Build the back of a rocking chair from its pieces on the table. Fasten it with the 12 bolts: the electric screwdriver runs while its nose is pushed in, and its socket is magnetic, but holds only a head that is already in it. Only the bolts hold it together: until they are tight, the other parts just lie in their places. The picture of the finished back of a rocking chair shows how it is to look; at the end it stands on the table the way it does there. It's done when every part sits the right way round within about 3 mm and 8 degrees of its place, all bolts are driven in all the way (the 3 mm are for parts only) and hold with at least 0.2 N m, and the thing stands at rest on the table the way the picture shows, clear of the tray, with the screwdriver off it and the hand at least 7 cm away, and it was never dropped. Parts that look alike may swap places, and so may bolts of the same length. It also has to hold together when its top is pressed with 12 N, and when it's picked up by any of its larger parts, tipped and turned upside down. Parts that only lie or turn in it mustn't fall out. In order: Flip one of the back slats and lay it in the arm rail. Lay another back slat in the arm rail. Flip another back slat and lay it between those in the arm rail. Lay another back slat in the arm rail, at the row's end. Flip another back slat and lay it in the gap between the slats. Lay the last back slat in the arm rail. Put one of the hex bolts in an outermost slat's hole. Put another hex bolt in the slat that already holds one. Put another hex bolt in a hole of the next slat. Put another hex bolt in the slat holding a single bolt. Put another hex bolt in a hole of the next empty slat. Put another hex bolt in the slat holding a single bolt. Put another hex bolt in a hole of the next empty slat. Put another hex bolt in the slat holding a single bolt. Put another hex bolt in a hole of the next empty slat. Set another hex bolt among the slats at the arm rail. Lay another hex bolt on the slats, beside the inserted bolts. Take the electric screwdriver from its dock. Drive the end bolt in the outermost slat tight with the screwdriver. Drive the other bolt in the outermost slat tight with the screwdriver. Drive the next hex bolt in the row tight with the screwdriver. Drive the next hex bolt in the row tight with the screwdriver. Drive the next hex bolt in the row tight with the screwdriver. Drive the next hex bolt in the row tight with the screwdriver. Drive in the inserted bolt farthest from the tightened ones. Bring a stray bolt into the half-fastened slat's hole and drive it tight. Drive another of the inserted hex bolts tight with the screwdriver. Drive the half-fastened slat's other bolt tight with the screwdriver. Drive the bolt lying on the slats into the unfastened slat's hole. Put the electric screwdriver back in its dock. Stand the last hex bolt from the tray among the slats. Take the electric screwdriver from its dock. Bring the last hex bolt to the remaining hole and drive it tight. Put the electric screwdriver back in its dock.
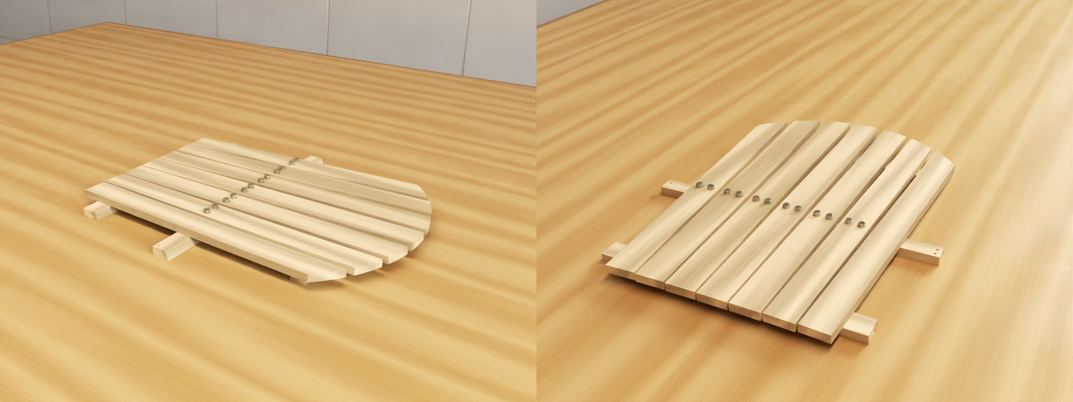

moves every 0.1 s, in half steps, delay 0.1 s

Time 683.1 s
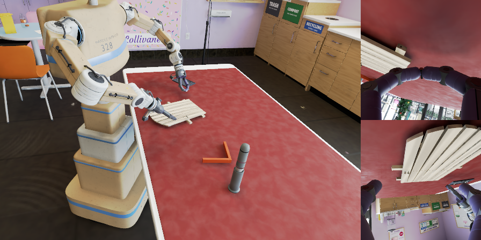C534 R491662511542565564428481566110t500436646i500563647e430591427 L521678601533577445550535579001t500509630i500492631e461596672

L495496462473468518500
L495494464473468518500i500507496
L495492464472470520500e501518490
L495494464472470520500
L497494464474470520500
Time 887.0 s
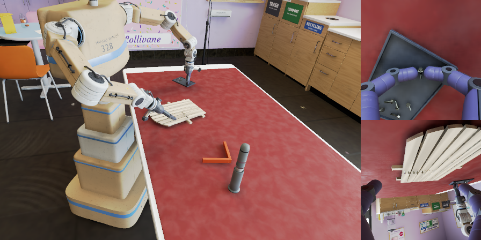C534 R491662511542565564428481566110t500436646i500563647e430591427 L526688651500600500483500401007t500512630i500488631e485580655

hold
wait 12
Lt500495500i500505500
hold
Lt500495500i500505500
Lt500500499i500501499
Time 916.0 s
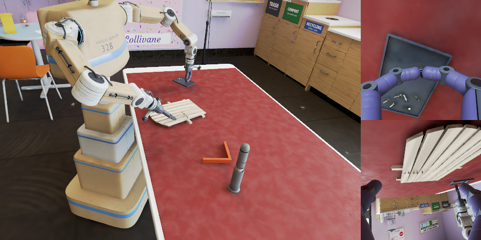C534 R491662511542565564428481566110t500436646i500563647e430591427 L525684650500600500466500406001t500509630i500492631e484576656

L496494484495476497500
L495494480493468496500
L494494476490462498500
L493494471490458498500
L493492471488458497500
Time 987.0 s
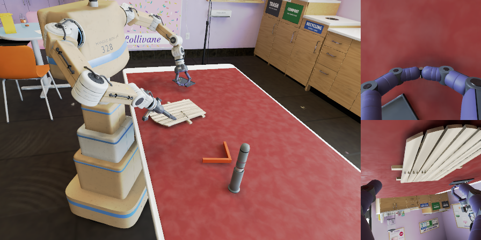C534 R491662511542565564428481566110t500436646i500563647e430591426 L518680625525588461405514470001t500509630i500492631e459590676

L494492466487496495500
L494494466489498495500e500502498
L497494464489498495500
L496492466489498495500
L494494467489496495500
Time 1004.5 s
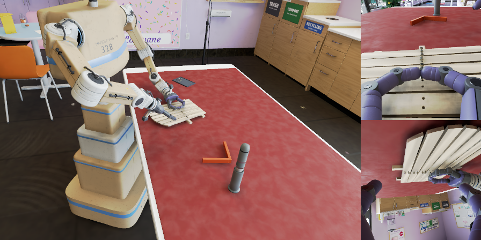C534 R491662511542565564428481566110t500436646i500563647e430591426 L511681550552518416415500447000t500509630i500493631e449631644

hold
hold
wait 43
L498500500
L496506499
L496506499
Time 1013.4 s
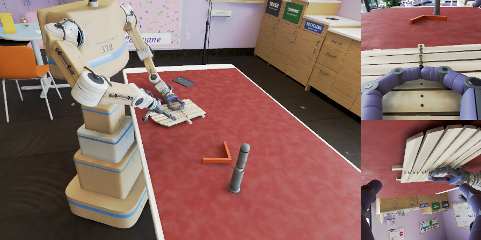C534 R491662511542565564428481566110t500436646i500563647e430591426 L511683550552517416415499447000t500508630i500494630e449632643

Lt500501500i500499500
Lt500503500i500497500
Lt500505500i500495500
Lt500504500i500495500
hold
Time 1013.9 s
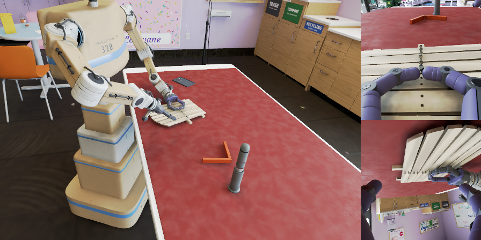C534 R491662511542565564428481566110t500436646i500563647e430591426 L511683550552517416415499447004t500511630i500491630e449632643

hold
Lt500502500i500498500
hold
Lt500502500i500498500
Lt500504500i500496500
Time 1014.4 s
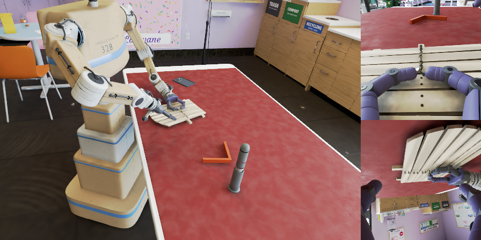C534 R491662511542565564428481566110t500436646i500563647e430591426 L511683550552517416415499447010t500514630i500487630e449632643

Lt500503500
hold
hold
L494488509
L487474517e503486530
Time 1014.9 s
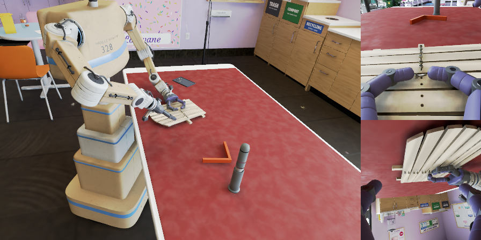C534 R491662511542565564428481566110t500436646i500563647e430591426 L511683550552517416415499447016t500517630i500484630e449632643

L487476517
hold
L498496501
hold
hold
hold
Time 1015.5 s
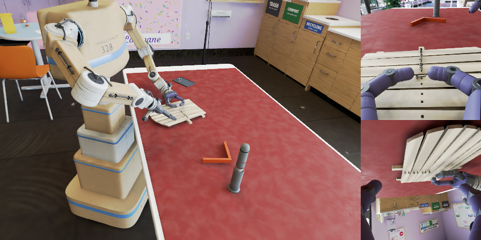C534 R491662511542565564428481566110t500436646i500563647e430591426 L509679553552517416415499447017t500517630i500484630e449630648

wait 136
L498494501t500502500i500498500
L500486500502500499500
L504478501506500500500t500506500i500494500
L509468498516500502500t500509500i500491500
L515466500526500504500t500506500i500494500
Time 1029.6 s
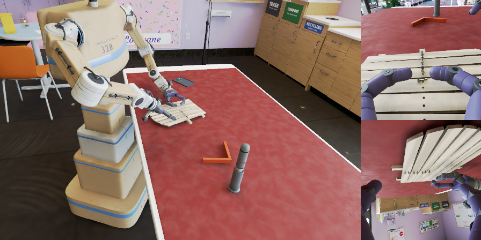C534 R491662511542565564428481566110t500436646i500563647e430591426 L510677553552520417415501447024t500521630i500480630e449629650

L523470500538500505500t500511502i500485506
L527478501548502508500t500504501i500495502
L529482499553504511500t500508505i500486510
L529484499555506512500t500507507i500490509
L529486499555508512500t500520514i500480511
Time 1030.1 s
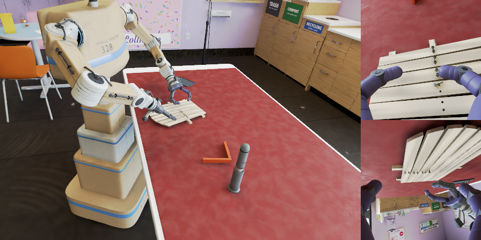C534 R491662511542565564428481566110t500436646i500563647e430591426 L517672553549554431414515451051t500532633i500465638e461620653

L531486500554508514500t500510508i500495504e590452436
L533488500554508516500t500512507i500488504
L535486499556510516500t500516502i500481501
L533488498553512520500t500526503i500474502
L532488496552512522500t500521501i500480500
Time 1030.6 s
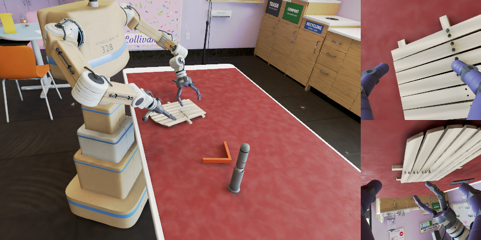C534 R491663511542565564428481566110t500436646i500563647e430591426 L526669554536585461408525469098t500556646i500441647e482608636

L528488497550512521500
L524488496545510520500t500505499
L517492496536508520500
L511492497529508516500
L506492500520506509500
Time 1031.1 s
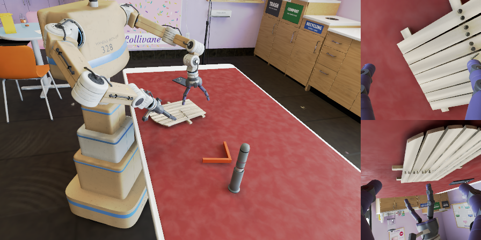C534 R491663511542565564428481566110t500436646i500563647e430591426 L533668554518598494402517487126t500575646i500426647e492592604

L502494500511502505500
hold
hold
hold
hold
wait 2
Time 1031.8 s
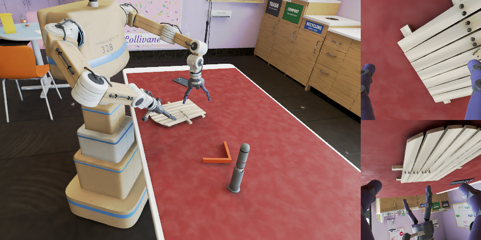C534 R491662511542565564428481566110t500436646i500563647e430591426 L534667554514599501402514490126t500575646i500426647e490586590

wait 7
L495504505
L495512505
L495526505
L495536505
L493536502
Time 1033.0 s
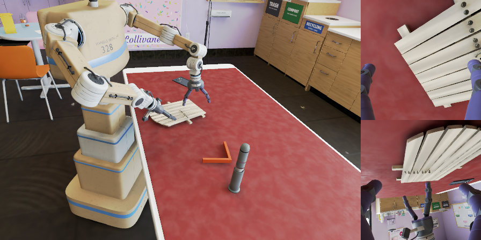C534 R491662511542565564428481566110t500436646i500563647e430591426 L534671554514599501401514490126t500575646i500426647e489587590

L493532502
L495522505
L495510503
L495502503
hold
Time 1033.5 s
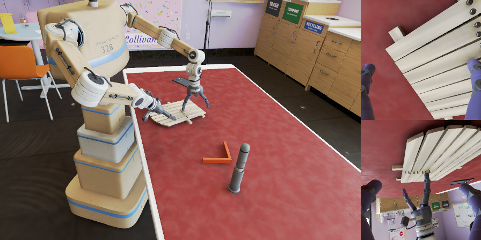C534 R491662511542565564428481566110t500436646i500563647e430591426 L534679554514599501401514490126t500575646i500426647e487591586

hold
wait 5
L493496504
L491496504
L489496503
L489496503
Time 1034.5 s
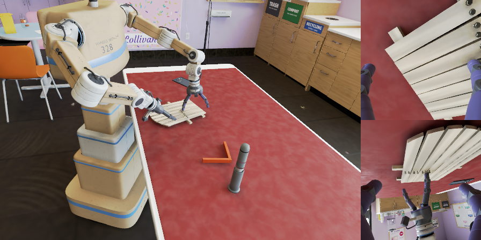C534 R491662511542565564428481566110t500436646i500563647e430591426 L533679554514599501402514490126t500575646i500426647e487591587

L487498503
L484498504
L484496504
L485496502
L485496502
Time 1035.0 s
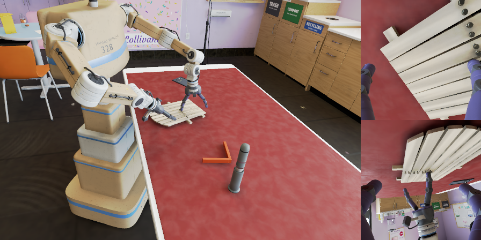C534 R491662511542565564428481566110t500436646i500563647e430591426 L531679554515599501402515490126t500575646i500426647e488593591

L485496500
L485498500
L487498501
L487498501
L487496501
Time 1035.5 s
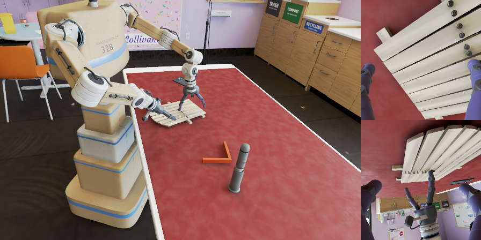C534 R491662511542565564428481566110t500436646i500563647e430591426 L528679553515599501402515490126t500575646i500426647e488594593

L491496502
L493496502
hold
hold
hold
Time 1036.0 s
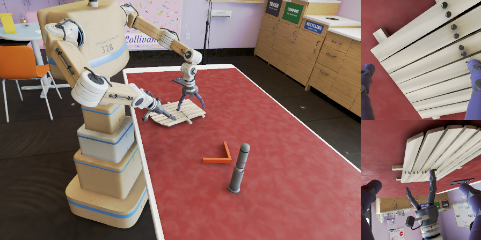C534 R491662511542565564428481566110t500436646i500563647e430591426 L527679553514599501402515490126t500575646i500426647e488595594

hold
hold
hold
hold
L500496502
L503494503
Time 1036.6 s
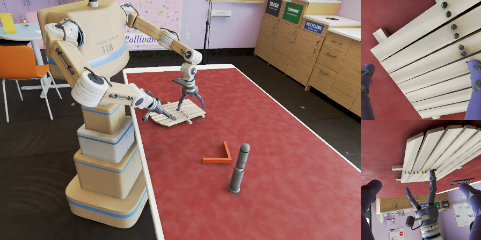C534 R491662511542565564428481566110t500436646i500563647e430591426 L527679553514599501402514490126t500575646i500426647e488595594

L503480505
L501462504
L499448506
L497446505
L495458503
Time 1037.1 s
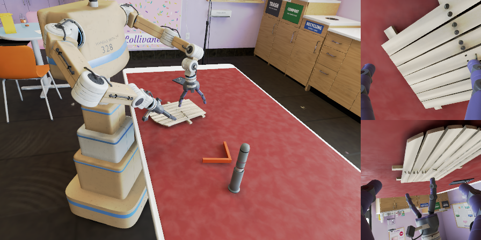C534 R491662511542565564428481566110t500436646i500563647e430591426 L528671553515599501402515490126t500575646i500426647e490592595

hold
hold
hold
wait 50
Lt500498500i500502500
L495496503502508500500t500496501i500505502
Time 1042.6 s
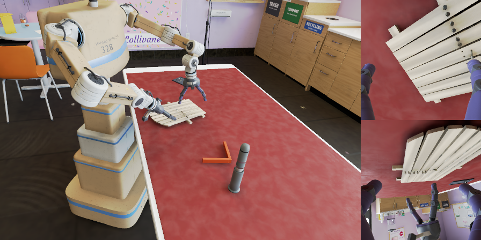C534 R491662511542565564428481566110t500436646i500563647e430591426 L528667553514599501402514490126t500575646i500426647e490590595

L495498503504518501500t500491503i500513504
L494498500504532501500t500483504i500526505e501486494
L492500500506550501500t500476504i500538504e505478497
L489500501508566502500t500479502i500532501e507472498
L487502503510578502500t500481500i500528497e507470496
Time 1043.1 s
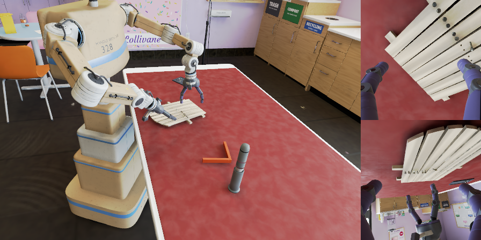C534 R491662511542565564428481566110t500436646i500563647e430591426 L527668553514599501402514514090t500557650i500450652e491587595

L487500503510582502500t500490498i500514496
L485502502509586504500t500481493i500521489
L485502502509584504500t500484493i500512492
L487502503510584502500t500512497i500479497
L487502501510584502500t500515500i500473503
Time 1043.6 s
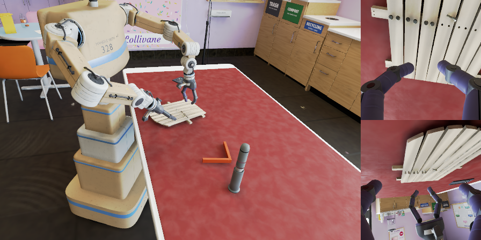C534 R491663511542565564428481566110t500436646i500563647e430591426 L524669553512599501439507579026t500528646i500486643e492582595

L485502500510584502500t500510497i500482497e501484490
L485502502510584502500t500499493i500494493
L487502503507586504500t500496493i500501491
L487502501507584504500t500492490i500507489
L487502501508586502500t500490490i500510492
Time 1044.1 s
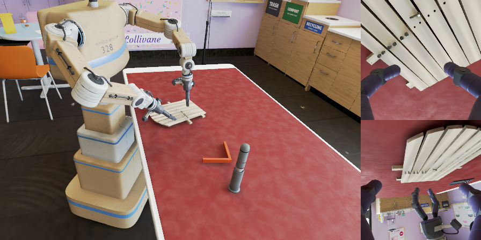C534 R491663511542565564428481566110t500436646i500563647e430591426 L522670552510599501504498600059t500540641i500464640e493579595

L487502501508586502500i500510495
L489504501507584504500t500496496i500508498
L487504503507584504500t500497499i500512499
L487502501506584501500t500496500i500507500e499482489
L487500501506584501500t500494500i500507500
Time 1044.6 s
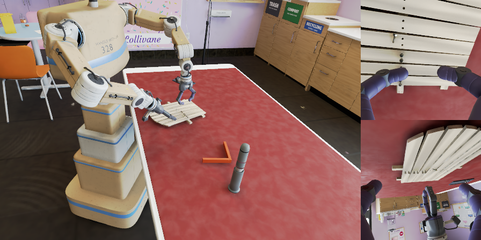C534 R491662511542565564428481566110t500436646i500563647e430591426 L519672552507600502579493561034t500529630i500478631e493576593

L487502503505586503500t500487500i500505500
L487502503505586503500i500505500
L489502503503584503500t500491500i500505500
L487502501503586503500t500502499i500505498e498498493
L487502501504586501500t500497496i500513493e499506498
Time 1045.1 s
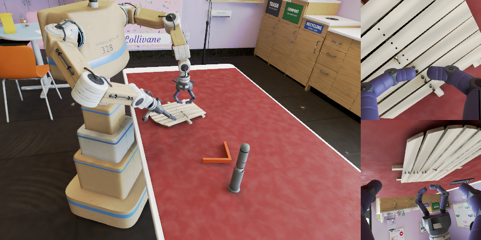C534 R491662511542565564428481566110t500436646i500563647e430592426 L516673551506600501599494487012t500515630i500487631e492571592

L487502501504586501500t500491493i500520487
L487502503504584501500t500488493i500519488e499504496
L487500501503586503500t500502504i500491506e499506498
L487502501503586503500t500501504i500490506
L487504501504586501500e500508498
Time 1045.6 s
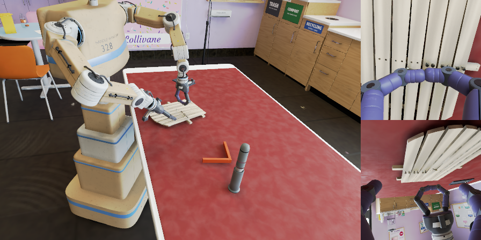C534 R491662511542565564428481566110t500436646i500563647e430591427 L513674551504600501560498420000t500511627i500498626e492571591

L487500501502584500500
L487502503501586502500e500506500
L489500501501586502500e497504495
L487506503501584502500e497510495
L487506503501586502500e500510498
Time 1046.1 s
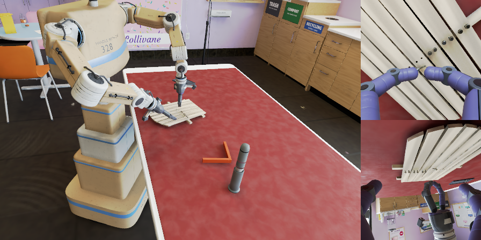C534 R491662511542565564428481566110t500436646i500563647e430591426 L510676551503600501485501401007t500512630i500489630e492572591

L489502501501586502500
L487502501501584502500e499504498
L490498499500578502500
L487504501500570502500
L491500502500552500500
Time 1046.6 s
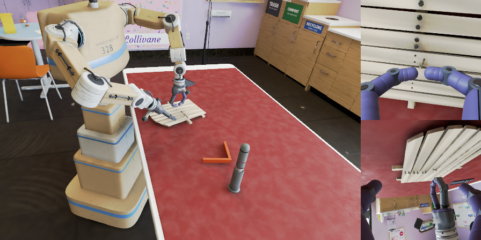C534 R491663511542565564428481566110t500436646i500563647e430592426 L507677551501600501421501439007t500512630i500489630e492572591

L493498502500536500500
L495498503500520500500
L498498501
L500498502
hold
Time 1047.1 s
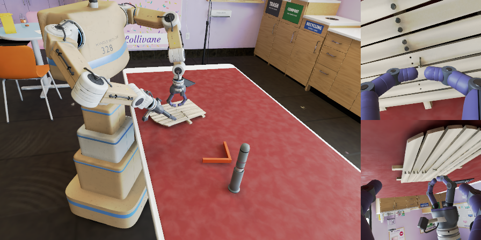C534 R491662511542565564428481566110t500436646i500563647e430592426 L506678551501600500406501465007t500512630i500489630e492570589

hold
hold
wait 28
L498510501500508502500
L498524501498516501500
L500526502498516500500
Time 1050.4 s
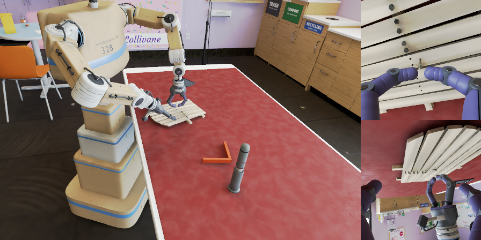C534 R491662511542565564428481566110t500436646i500563647e430592426 L506680551500600500405500468007t500512630i500489630e491571589

L500522502500510500500
L498516501500504500500
L498512500
L500506502
hold
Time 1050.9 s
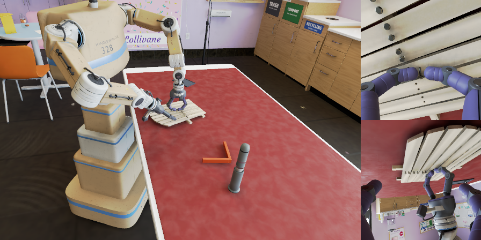C534 R491662511542565564428481566110t500436646i500563647e430592426 L506685551500600500403500475007t500512630i500489630e491576587

hold
hold
L498498501
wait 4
L499498504
L499500504
hold
L498500501
hold
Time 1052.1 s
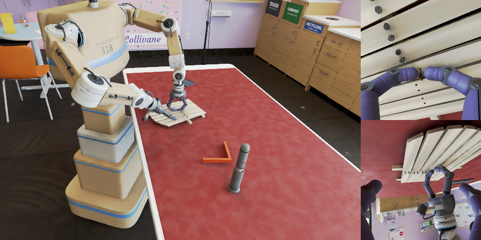C534 R491662511542565564428481566110t500436646i500563647e430592426 L506686551500600500403500474007t500512630i500489630e490576587

hold
hold
Lt500500501
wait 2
Li500499501
Lt500495501i500504501
Lt500495500
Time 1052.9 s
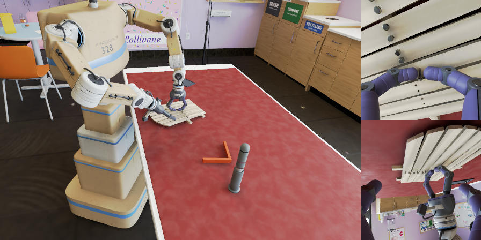C534 R491662511542565564428481566110t500436646i500563647e430592426 L506686551500600500403500474006t500512630i500489630e490577587

Li500505500
Lt500502500i500505500
L499500504t500499499i500503498
Lt500497498i500504497
hold
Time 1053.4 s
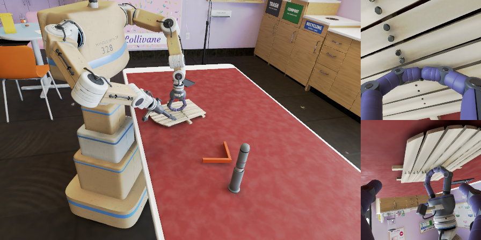C534 R491663511542565564428481566110t500436646i500563647e430592426 L506686551500600500403500474000t500509629i500495630e490577587

Li500504498
hold
Li500503499
L498496501
L498494501i500503498
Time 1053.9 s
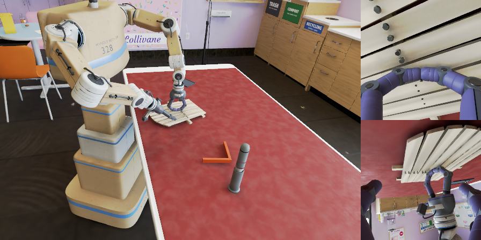C534 R491662511542565564428481566110t500436646i500563647e430592426 L506686551500600500403500475000t500506629i500495629e490577587

L498488501i500503499
L498480501i500503499
L498474501t500497499i500504498
L498472501
L498476501
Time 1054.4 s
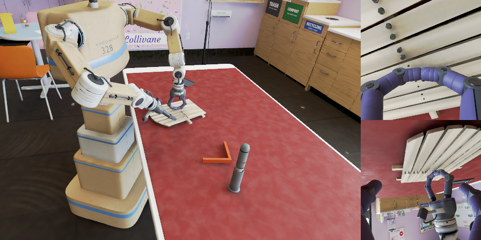C534 R491662511542565564428481566110t500436646i500563647e430592426 L506683551500600500403500475000t500506629i500496629e491574588

hold
hold
Li500505497
hold
hold
hold
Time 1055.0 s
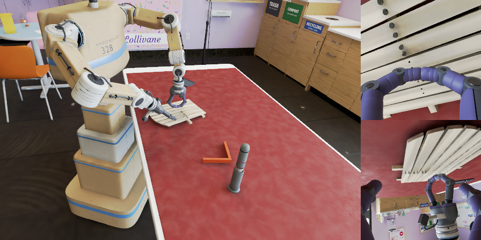C534 R491663511542565564428481566110t500436646i500563647e430592426 L506680550500600500403500474000t500506629i500496629e491572588

L497494503i500504498
L497488503t500500499i500501499
L499484504t500504501i500496501
Lt500506501i500493501
hold
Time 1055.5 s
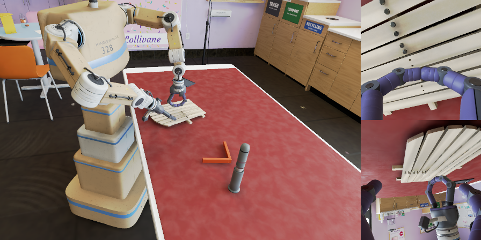C534 R491662511542565564428481566110t500436646i500563647e430592426 L506678551500600500403500475000t500507629i500495629e491570589

hold
L498496501
hold
hold
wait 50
L499498504500496500500
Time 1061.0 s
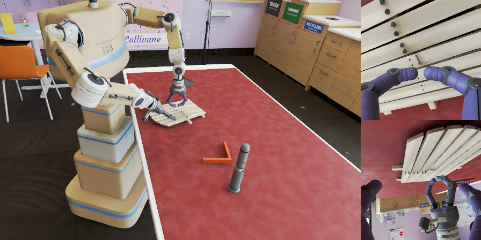C534 R491662511542565564428481566110t500436646i500563647e430592426 L506678551500600500403500474006t500512630i500489630e491570589

L499498504500486500500
L500498502500470500500
L500498502500452500500
L499498504500436500500
L497496503500422500500
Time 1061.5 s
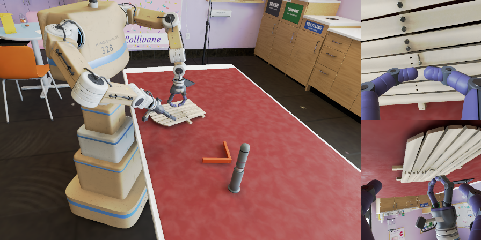C534 R491662511542565564428481566110t500436646i500563647e430592426 L506678551500600500414500450006t500512630i500489630e492572590

L498498501500416498500
L500498502500414498500
L500498502500414500500
L500498502500412500500
L497498503500414500500
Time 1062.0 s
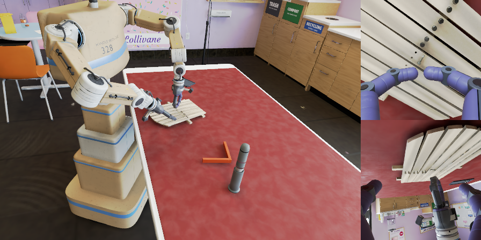C534 R491662511542565564428481566110t500436646i500563647e430592426 L506678550501600500467500406006t500512630i500489630e493576593

L499496504500416500500
L499496504500416500500
L498496501500414500500
L498498501500412500500
L500498502500414500500
